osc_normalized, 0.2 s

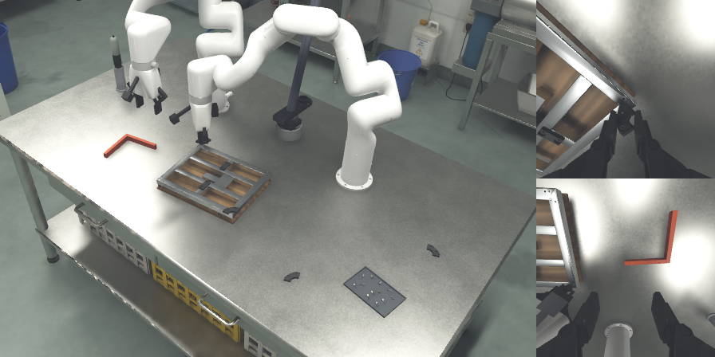R 400 -300 952, 0 0 -100, 18 -98 0, 68. L 301 -150 844, 0 0 -100, -60 -80 0, 23. Camera 1370 960 1989, -60 -46 -66, -63 78 3

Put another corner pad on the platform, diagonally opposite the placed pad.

[0.000, 0.000, 0.000, 0.000, 0.000, 0.000, -0.54, 0.035, -0.023, -0.061, 0.002, -0.004, 0.000, 0.67]
